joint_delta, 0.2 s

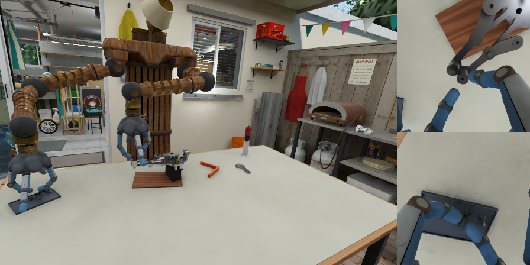R joints 73 74 -103 86 74 -77 -77, 641 -565 30, 0 0 -100, -7 100 0, 16, tips 0 -18 163, 144 0 159, 0 18 163, -144 0 159. L joints 2 85 -97 78 86 -84 -5, 668 -169 176, 0 2 -100, -15 99 2, 31, tips 0 25 179, 146 0 158, 0 -25 179, -146 0 158. Torso joints 340. Base. Camera 1549 -221 540, -89 36 -27, 36 93 7

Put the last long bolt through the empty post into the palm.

R499492496499492505503501t500500500i503500498m500500500r497500498 L500500500501500500500500t500500500i500500500m500500500r500500500 B500500500
